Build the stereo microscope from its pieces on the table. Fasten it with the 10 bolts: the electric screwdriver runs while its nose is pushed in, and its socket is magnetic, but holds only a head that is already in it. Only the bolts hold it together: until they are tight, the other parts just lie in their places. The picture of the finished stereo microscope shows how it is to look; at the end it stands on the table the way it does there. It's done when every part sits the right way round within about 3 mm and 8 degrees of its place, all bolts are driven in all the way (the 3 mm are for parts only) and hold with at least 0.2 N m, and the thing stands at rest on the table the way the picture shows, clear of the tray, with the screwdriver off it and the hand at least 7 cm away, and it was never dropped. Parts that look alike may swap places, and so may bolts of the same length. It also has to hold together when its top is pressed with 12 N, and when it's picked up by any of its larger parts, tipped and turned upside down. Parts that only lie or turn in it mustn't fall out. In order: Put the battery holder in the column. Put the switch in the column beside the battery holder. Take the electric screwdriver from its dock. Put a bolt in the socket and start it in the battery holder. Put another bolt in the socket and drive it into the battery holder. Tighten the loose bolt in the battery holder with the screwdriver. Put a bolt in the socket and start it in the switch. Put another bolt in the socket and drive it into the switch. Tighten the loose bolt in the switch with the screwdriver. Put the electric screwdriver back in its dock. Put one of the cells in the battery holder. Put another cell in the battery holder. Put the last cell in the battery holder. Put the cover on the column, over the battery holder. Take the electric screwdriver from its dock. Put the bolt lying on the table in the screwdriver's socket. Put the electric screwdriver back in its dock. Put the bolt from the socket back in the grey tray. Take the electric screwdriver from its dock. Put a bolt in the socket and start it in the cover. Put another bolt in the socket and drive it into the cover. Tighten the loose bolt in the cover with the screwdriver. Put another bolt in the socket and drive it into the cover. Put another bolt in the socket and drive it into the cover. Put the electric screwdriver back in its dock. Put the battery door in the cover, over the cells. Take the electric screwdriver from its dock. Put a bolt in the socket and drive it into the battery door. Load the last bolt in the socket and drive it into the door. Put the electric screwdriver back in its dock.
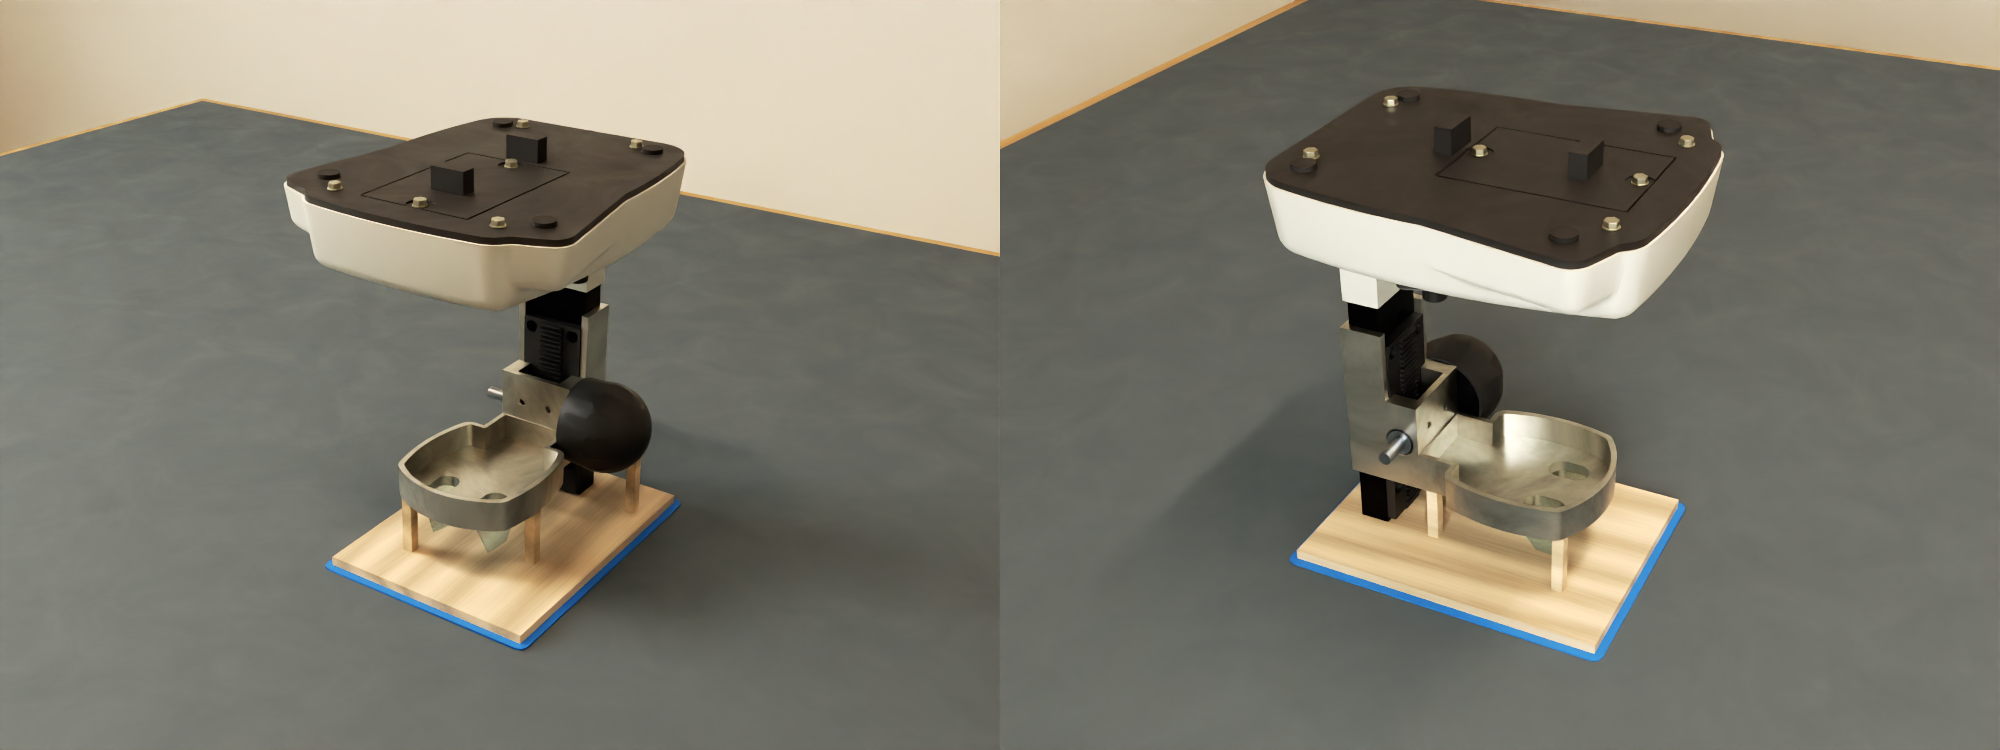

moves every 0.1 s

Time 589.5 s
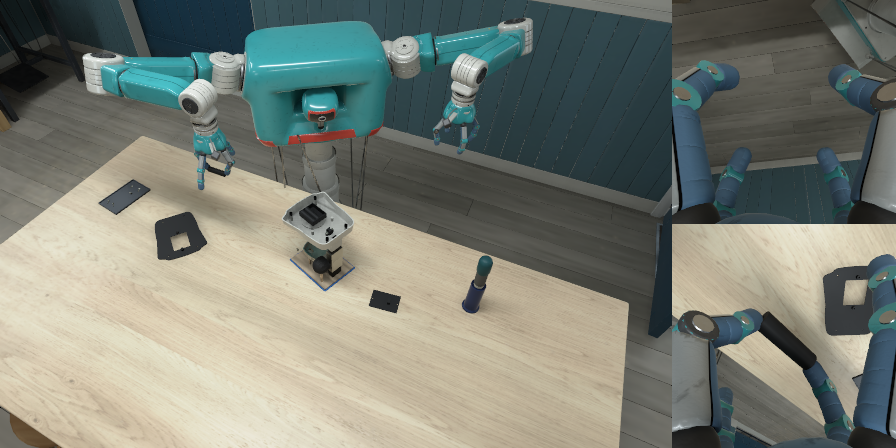C547 R417693483500600499408500540047t500471623i575500622m500531623r425500622e352640515 L581693510500600501401501484083t500548623i549500623m500452623r451500623e627646566

R498499502501501500500
L500499500
R499498502
L500498500
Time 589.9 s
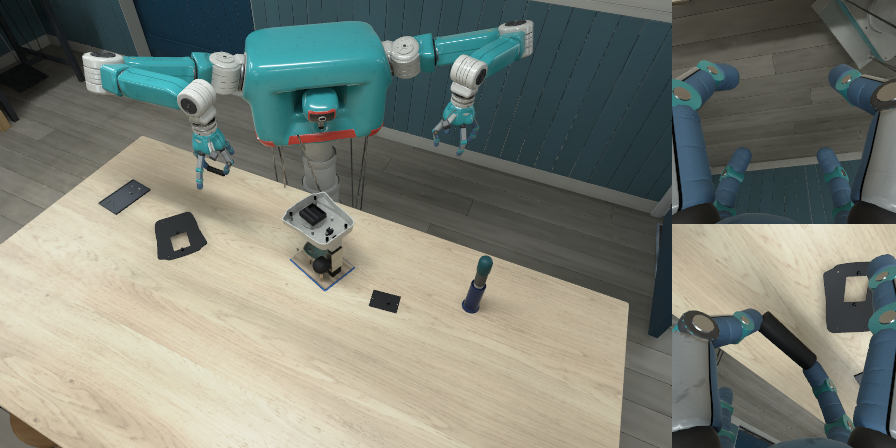C547 R416693483500600500409500541047t500471623i575500622m500531623r425500622e351640515 L581693509500600501401501484083t500548623i549500623m500452623r451500623e627646565

hold
L500499501 B500500500
hold
hold
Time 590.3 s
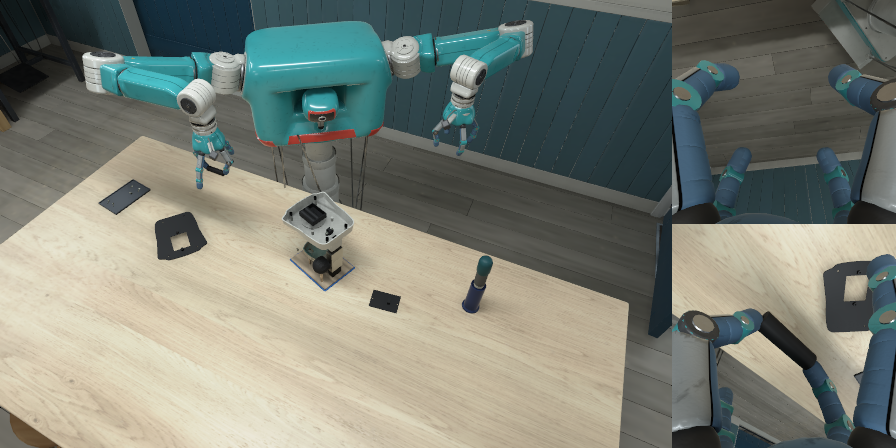C547 R416693484500600500409500541047t500471623i575500622m500531623r425500622e351640516 L581693510500600501401501484083t500548623i549500623m500452623r451500623e627646565

hold
hold
hold
hold
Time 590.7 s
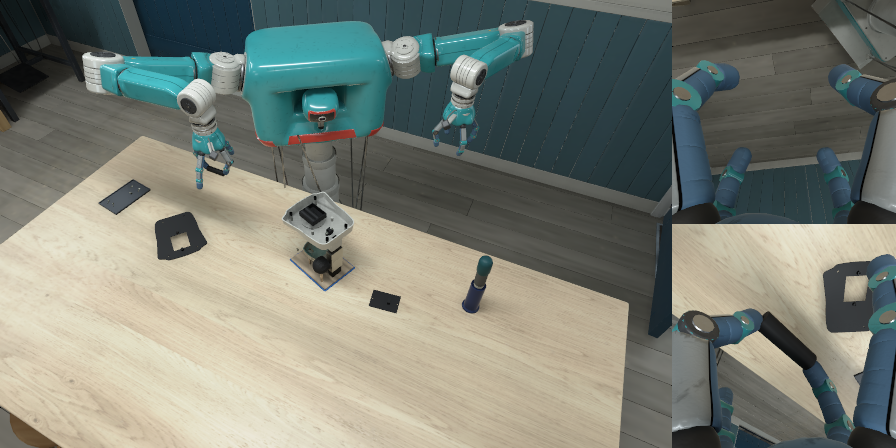C547 R416693483500600500409500541047t500471623i575500622m500531623r425500622e351640515 L581694509500600501401501484083t500548623i549500623m500452623r451500623e627646565

hold
R499494500
R500488500500499500500
R506484500499493501500
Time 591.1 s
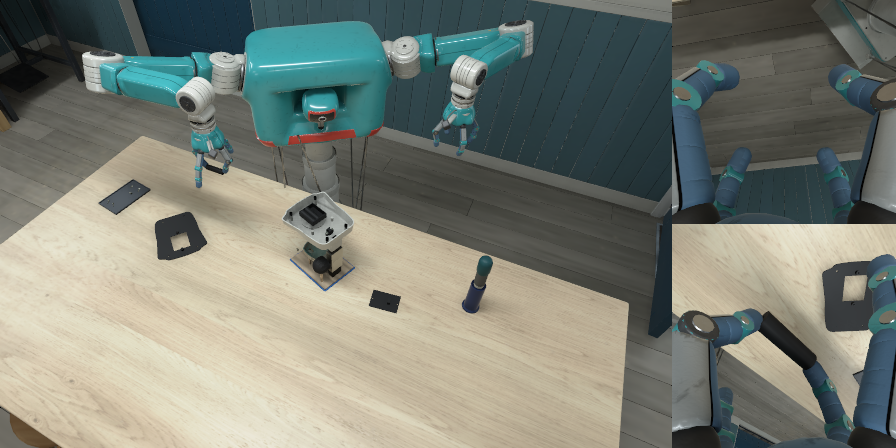C547 R416692483500600500409500540047t500471623i575500622m500531623r425500622e351639516 L581693509500600501401501484083t500548623i549500623m500452623r451500623e627646565

R515485499498484503500
R527494496497471506500
R537504494497460508500
R542508493497454510500m500489497e542503456
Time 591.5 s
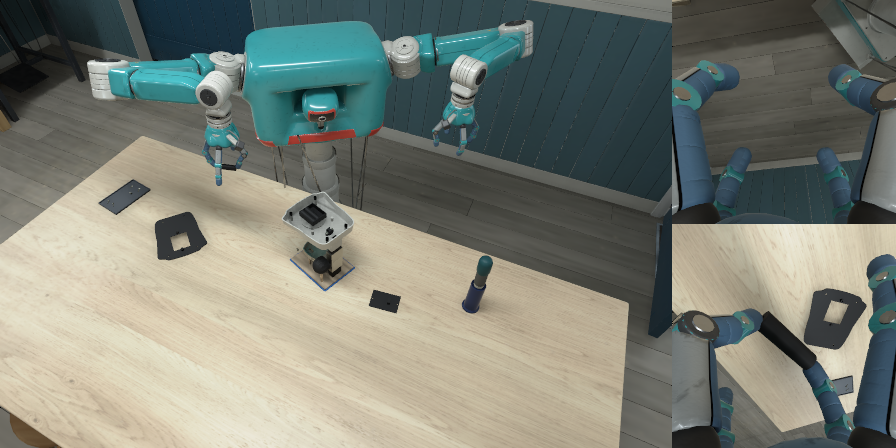C547 R424689482494600496401494509047t500471623i575500622m500531623r425500622e361639503 L581693509500600501401501484083t500548623i549500623m500452623r451500623e627646565

R543509493498453511500
R543510495499452513500
R544511496500453514500
R543512496502453515500e557499473
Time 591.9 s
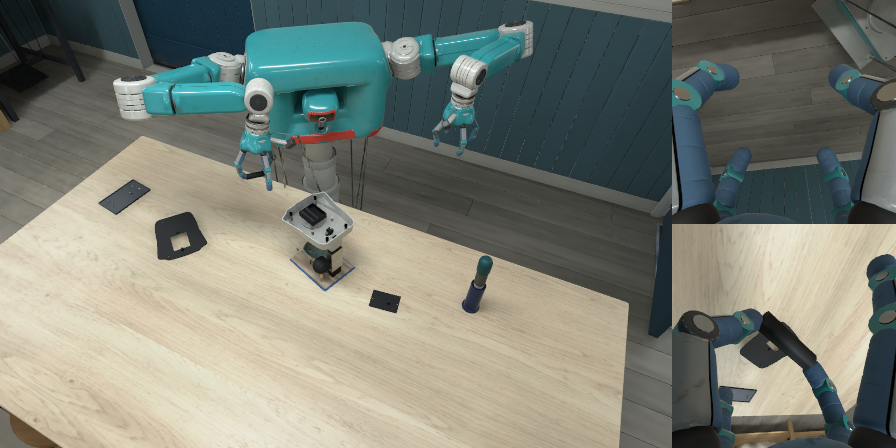C547 R445694479481597484427475436047t500471623i575500622m500531623r425500622e383642486 L581693509500600501401501484083t500548623i549500623m500452623r451500623e627646565

R543511495504454516500e558490481
R544510494505455517500e561485489
R544510493506455519500e562490493
R544510493507455520500e561495497
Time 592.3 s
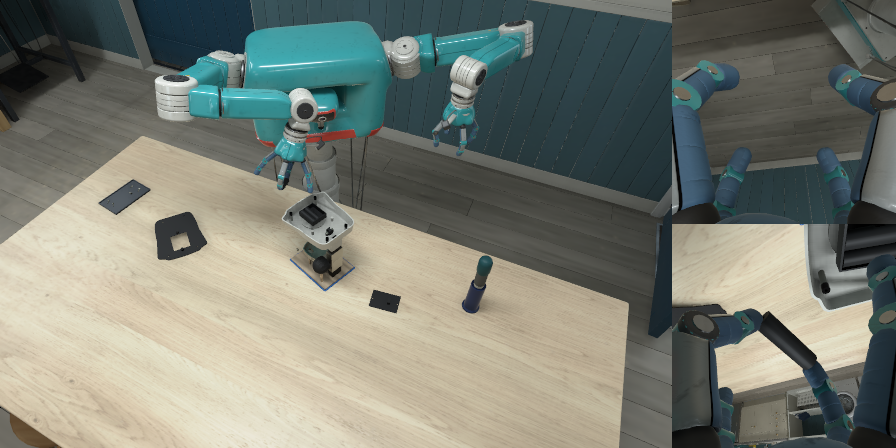C547 R464699476470592474492471405047t500471623i575500622m500531623r425500622e410637480 L581694509500600501401501484083t500548623i549500623m500452623r451500623e627646565

R543510494509456521500e561494503
R543511494510458521500
R541510494510462520500
R530508496508471516500e542501510
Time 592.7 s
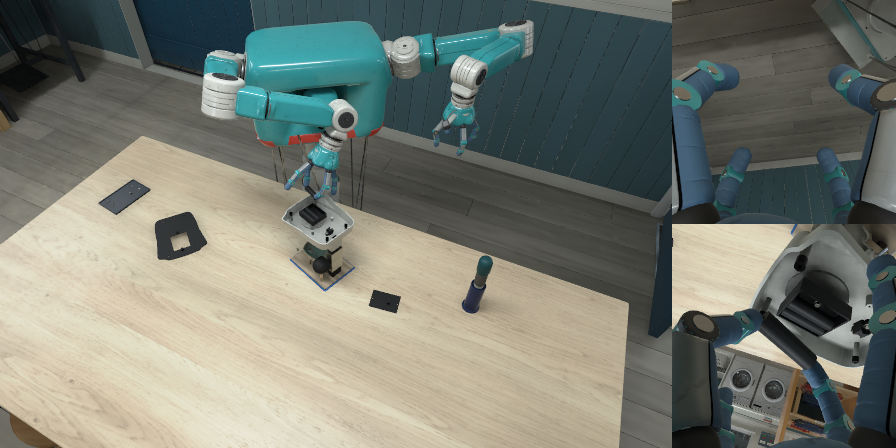C547 R482705472460585465556492417047t500471623i575500622m500531623r425500622e435638482 L581694509500600501401501484083t500548623i549500623m500452623r451500623e627646565

R518504498505481511500e528493511
R508500500502491505500
hold
hold
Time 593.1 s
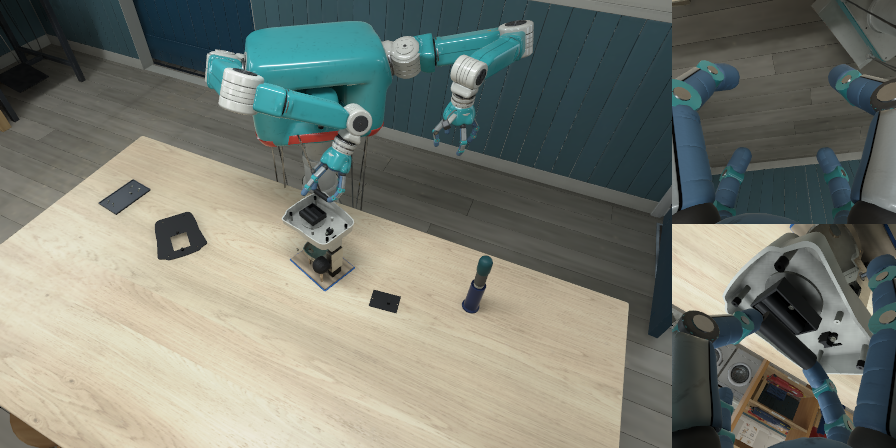C547 R487706472458582462569502428047t500471623i575500622m500531623r425500622e442637485 L581694509500600501401501484083t500548623i549500623m500452623r451500623e627646565

R500498500
hold
hold
hold
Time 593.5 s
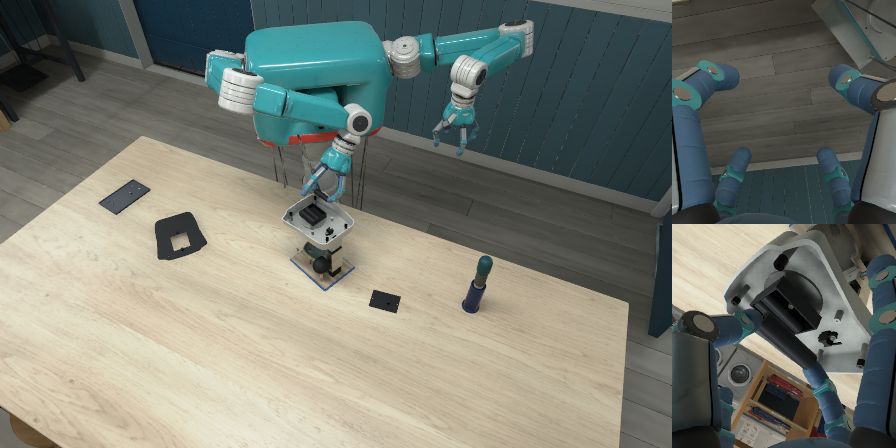C547 R487706471458582462569502428047t500471623i575500622m500531623r425500622e442637485 L581693509500600501401501484083t500548623i549500623m500452623r451500623e627646565

hold
Rt500509497
hold
hold
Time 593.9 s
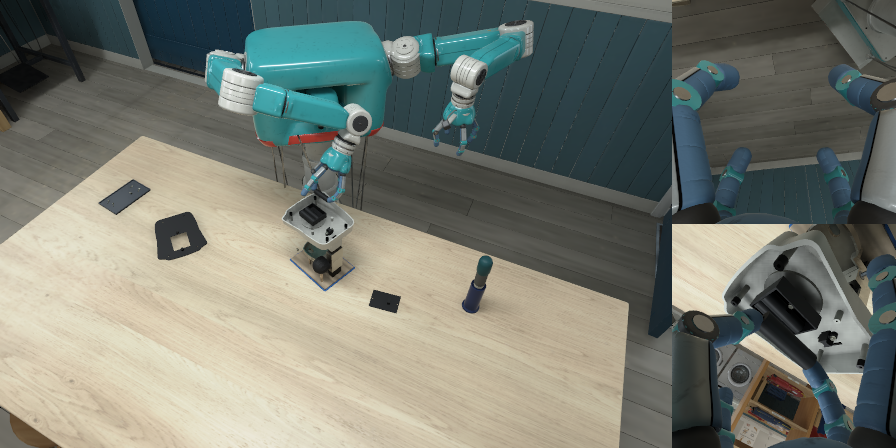C547 R487706471458582462569502428047t500471623i575500622m500531623r425500622e442637485 L581693509500600501401501484083t500548623i549500623m500452623r451500623e627646565

hold
Rt500508497
hold
hold
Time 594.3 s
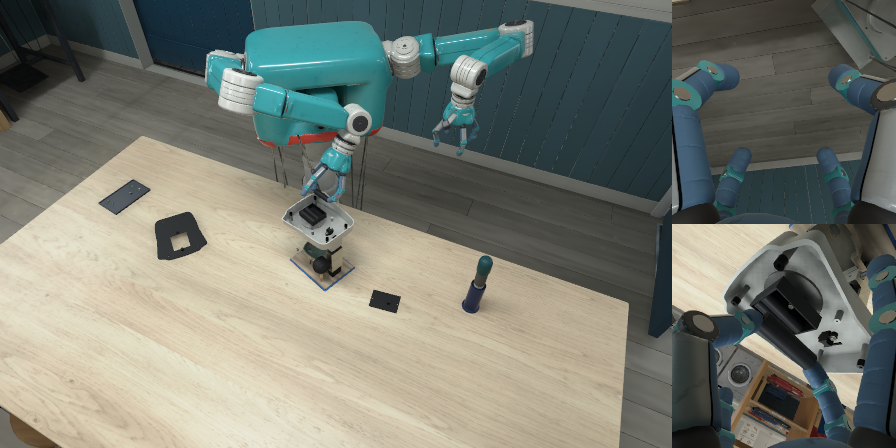C547 R487706471458582462569502428047t500471623i575500622m500531623r425500622e442637485 L581693509500600501401501484083t500548623i549500623m500452623r451500623e627646565

hold
hold
hold
hold
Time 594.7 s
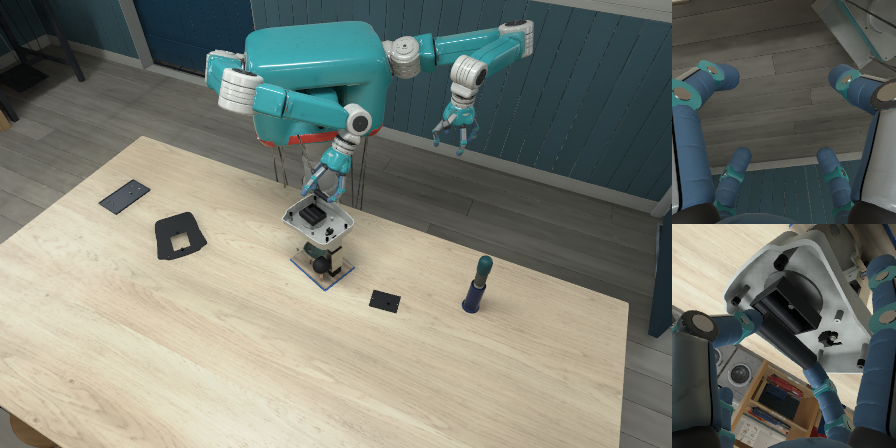C547 R487706471458582462569502428047t500471623i575500622m500531623r425500622e442637485 L581693509500600501401501484083t500548623i549500623m500452623r451500623e627646565

hold
hold
hold
hold
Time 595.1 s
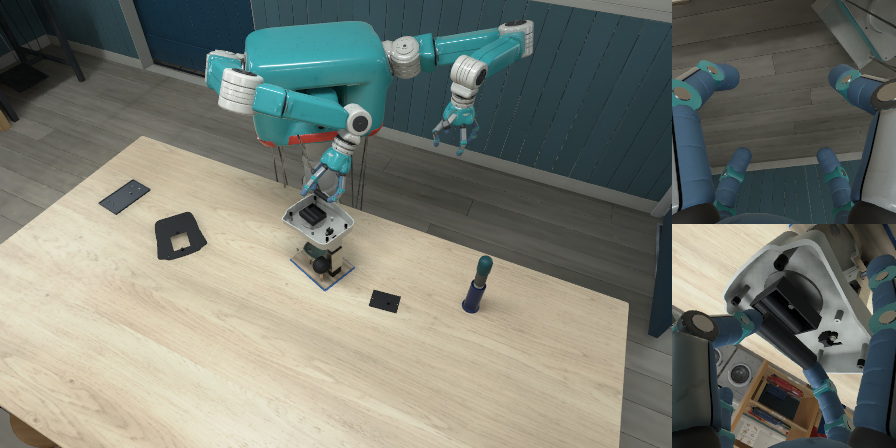C547 R487706471458582462569502428047t500471623i575500622m500531623r425500622e442637485 L581693509500600501401501484083t500548623i549500623m500452623r451500623e627646565

hold
hold
hold
hold
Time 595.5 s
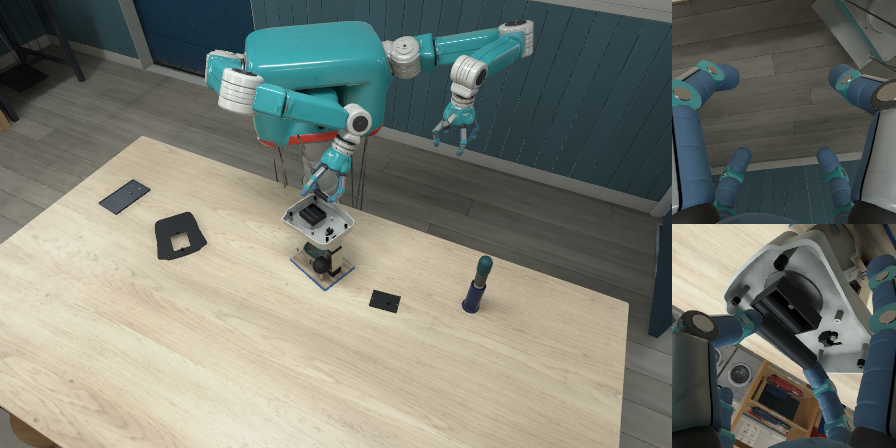C547 R487706471458582462569502428047t500471623i575500622m500531623r425500622e442637485 L581693509500600501401501484083t500548623i549500623m500452623r451500623e627646565

hold
hold
hold
hold
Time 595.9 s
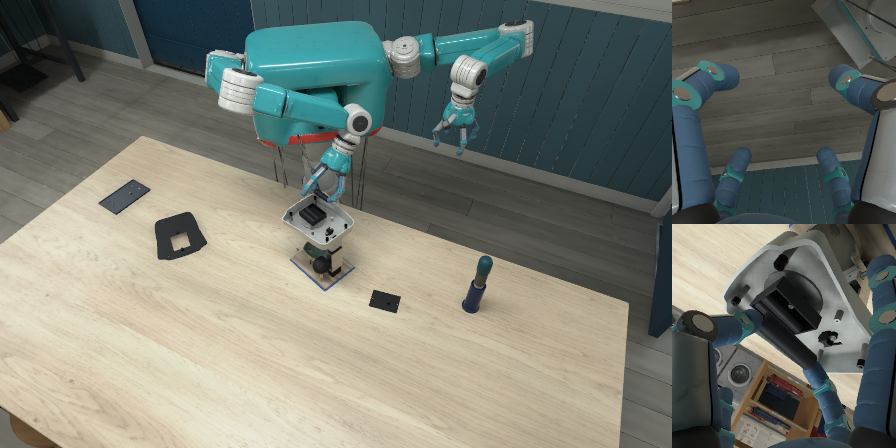C547 R487706471458582462569502428047t500471623i575500622m500531623r425500622e442637485 L581693509500600501401501484083t500548623i549500623m500452623r451500623e627646565

hold
hold
hold
hold
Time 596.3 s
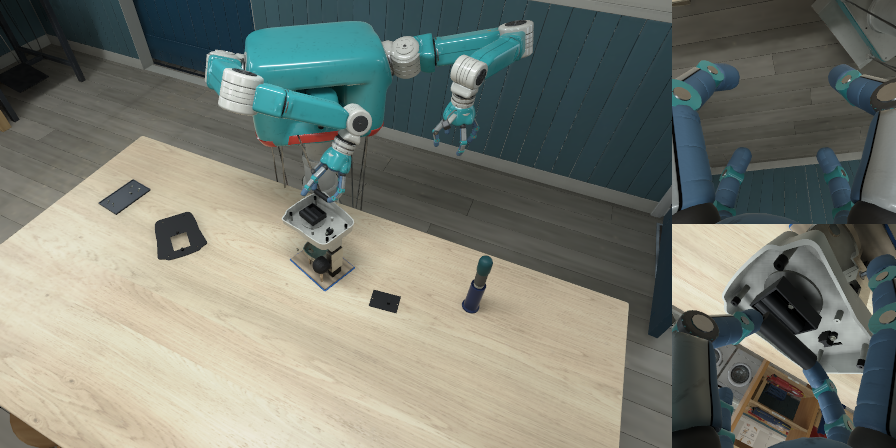C547 R487706471458582462569502428047t500471623i575500622m500531623r425500622e442637485 L581693509500600501401501484083t500548623i549500623m500452623r451500623e627646565

hold
hold
hold
hold
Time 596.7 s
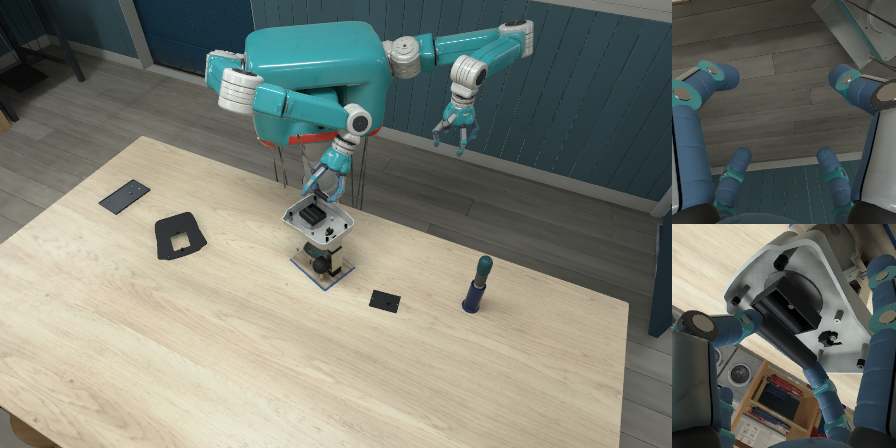C547 R487706471458582462569502428047t500471623i575500622m500531623r425500622e442637485 L581693509500600501401501484083t500548623i549500623m500452623r451500623e627646565

hold
hold
hold
hold
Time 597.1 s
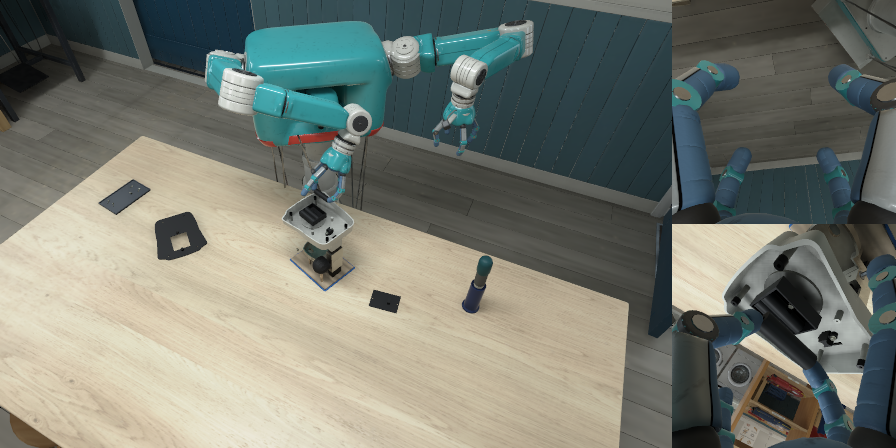C547 R487706471458582462569502428047t500471623i575500622m500531623r425500622e442637485 L581693509500600501401501484083t500548623i549500623m500452623r451500623e627646565

hold
hold
hold
hold
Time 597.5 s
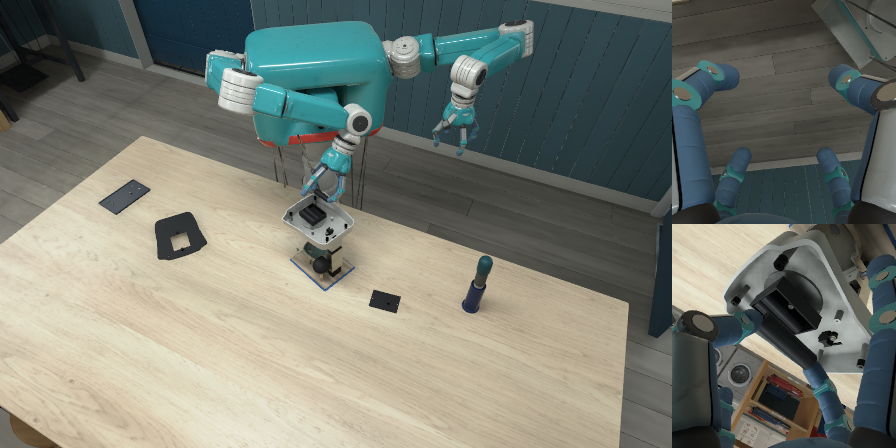C547 R487706471458582462569502428047t500471623i575500622m500531623r425500622e442637485 L581693509500600501401501484083t500548623i549500623m500452623r451500623e627646565

hold
hold
hold
hold
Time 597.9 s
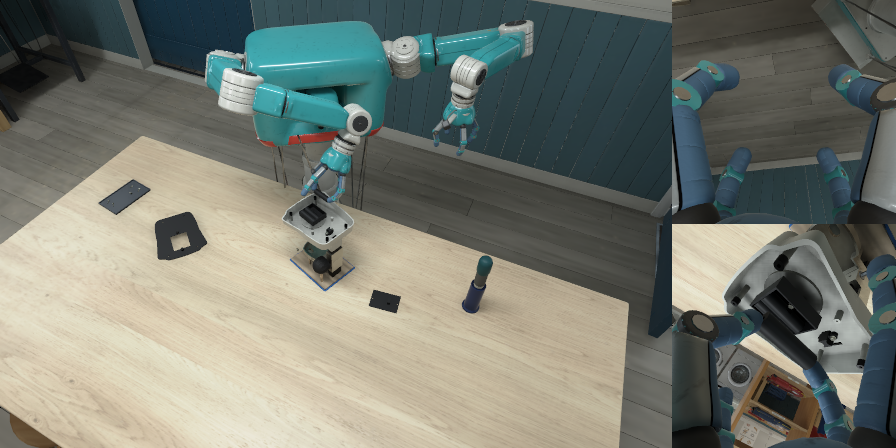C547 R487706471458582462569502428047t500471623i575500622m500531623r425500622e442637485 L581693509500600501401501484083t500548623i549500623m500452623r451500623e627646565

hold
hold
hold
hold
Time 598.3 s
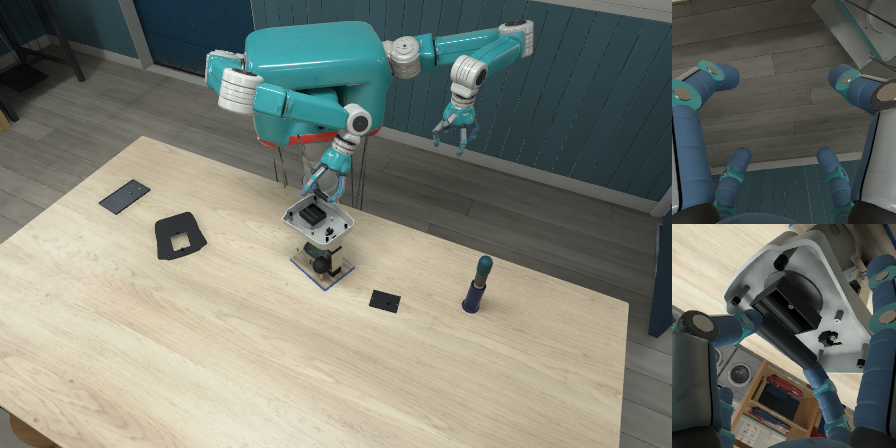C547 R487706471458582462569502428047t500471623i575500622m500531623r425500622e442637485 L581693509500600501401501484083t500548623i549500623m500452623r451500623e627646565

hold
hold
hold
hold
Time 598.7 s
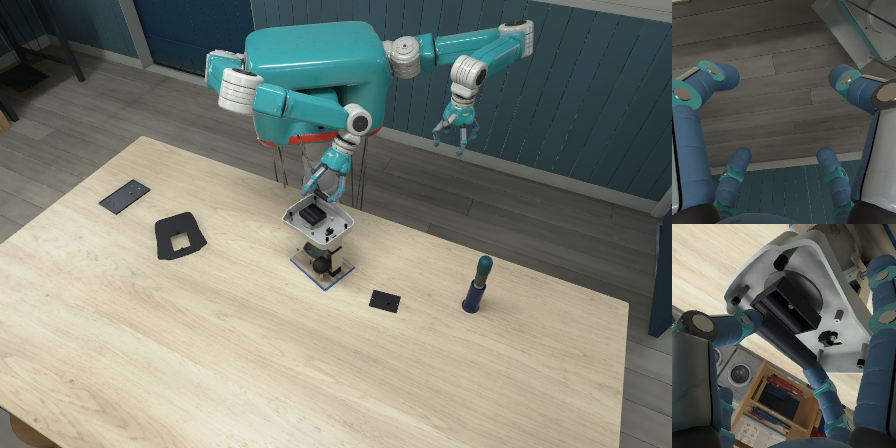C547 R487706471458582462569502428047t500471623i575500622m500531623r425500622e442637485 L581693509500600501401501484083t500548623i549500623m500452623r451500623e627646565

hold
hold
hold
hold
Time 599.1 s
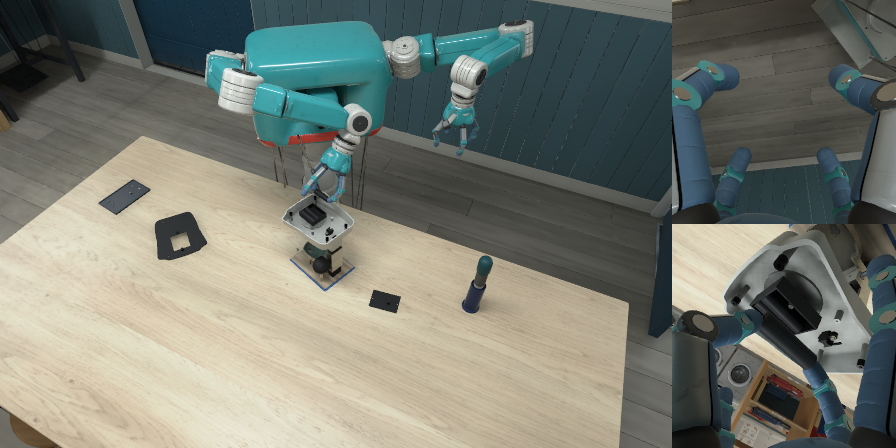C547 R487706471458582462569502428047t500471623i575500622m500531623r425500622e442637485 L581693509500600501401501484083t500548623i549500623m500452623r451500623e627646565

hold
hold
R498500500501500501500
R494506496504500504500
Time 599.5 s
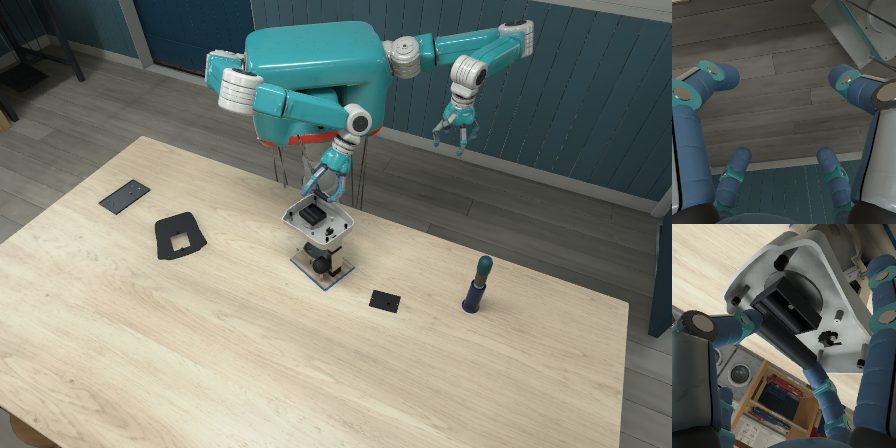C547 R487706471458582462569503428047t500471623i575500622m500531623r425500622e442637485 L581693509500600501401501484083t500548623i549500623m500452623r451500623e627646565

R490512492506501506500m500488497
R490513492505501505500
R492511494
R496508498
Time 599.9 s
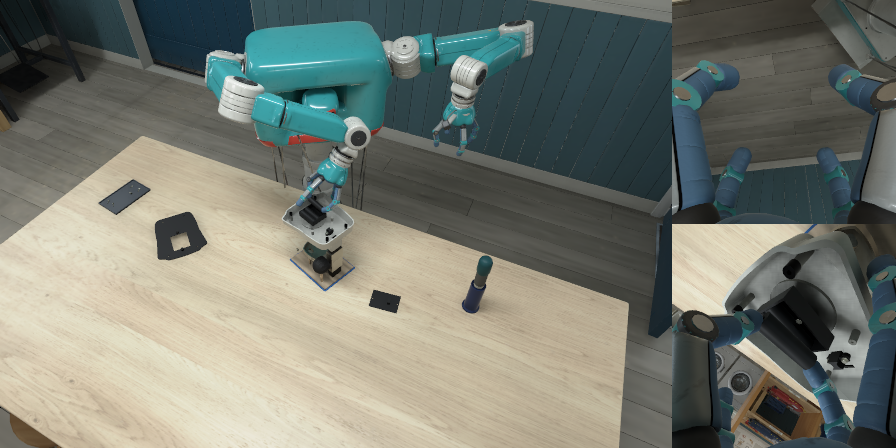C547 R483712468452582468568512428047t500471623i575500622m500531623r425500622e442642484 L581694509500600501401501484083t500548623i549500623m500452623r451500623e627646565

R499504500500500500500
R501501499
R502500498499500499500
R501500500495500495500
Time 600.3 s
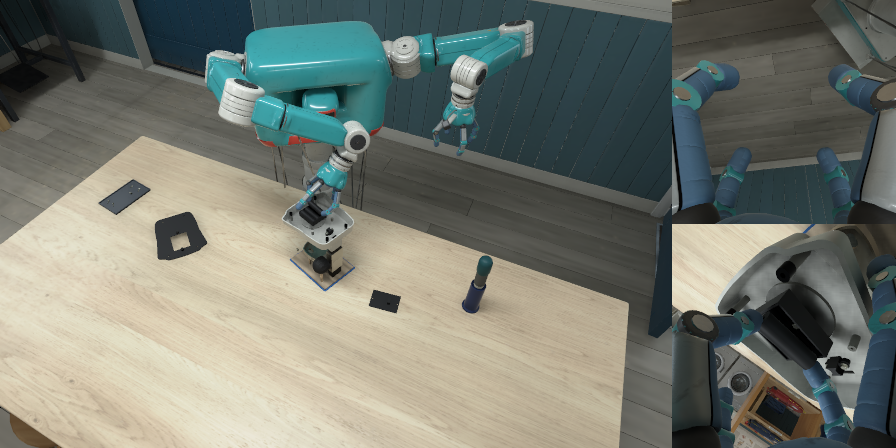C547 R483714467452582468568512428047t500471623i575500622m500531623r425500622e442643483 L581694509500600501401501484083t500548623i549500623m500452623r451500623e627646565

R500500502493500493500
R499499502495500495500
hold
hold
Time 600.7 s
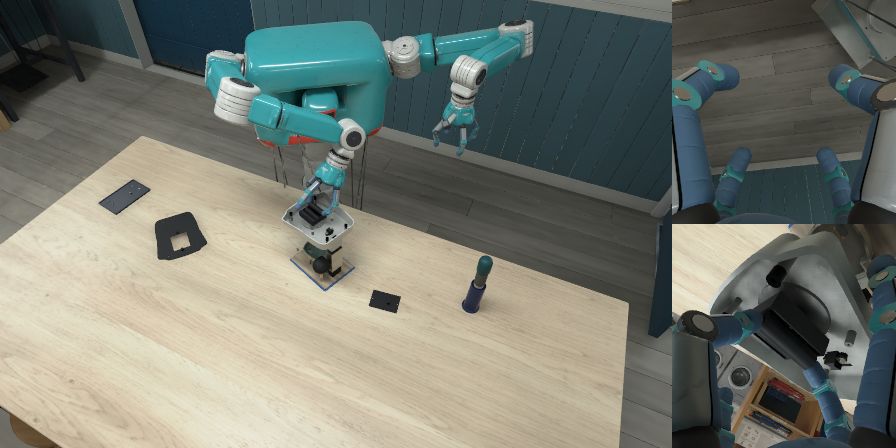C547 R484715467458583462569502427047t500471623i575500622m500531623r425500622e440642483 L581693509500600501401501484083t500548623i549500623m500452623r451500623e627646565

Rm500488496
hold
R500499501
R500501501
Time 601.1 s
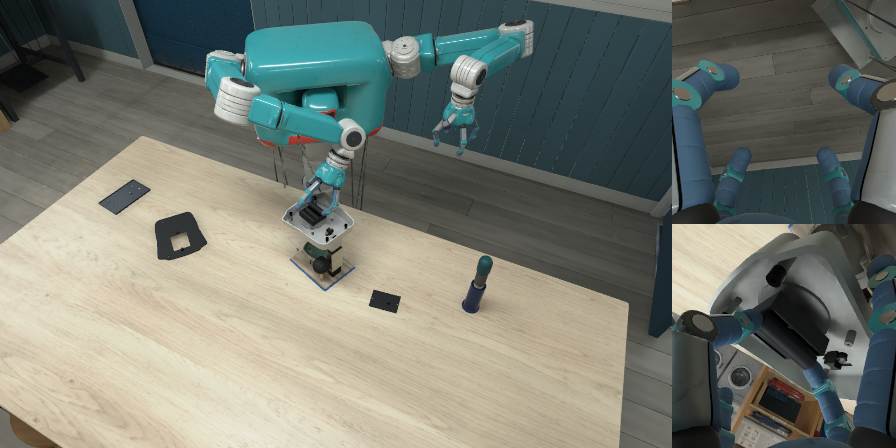C547 R484715467458583462569502427047t500471623i575500622m500531623r425500622e440642483 L581693509500600501401501484083t500548623i549500623m500452623r451500623e627646565

R500502501
R499501500
R499500500
hold
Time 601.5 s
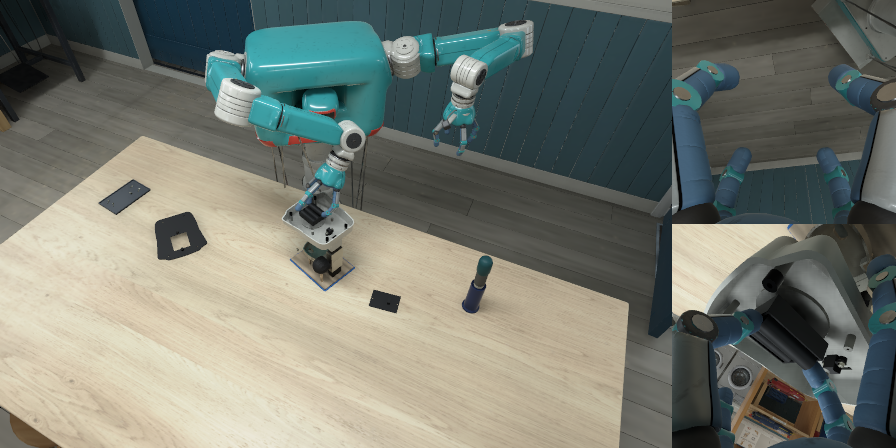C547 R483716467458583462569502427047t500471623i575500622m500531623r425500622e440642483 L581693509500600501401501484083t500548623i549500623m500452623r451500623e627646565

R500499501
hold
hold
Rt500504499m500493499
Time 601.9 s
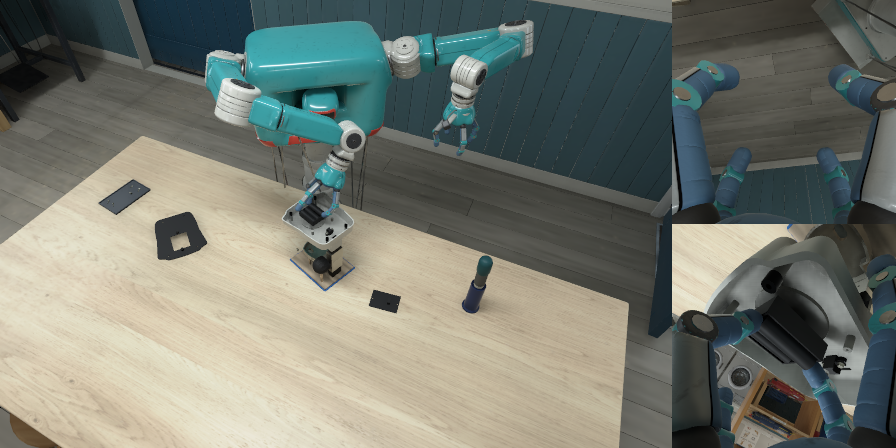C547 R483716467458583462569502427047t500471623i575500622m500531623r425500622e440642483 L581693509500600501401501484083t500548623i549500623m500452623r451500623e627646565

Rt500501500m500499500
Rt500499500m500501500
Rt500497500m500503500
Rt500496500m500503500
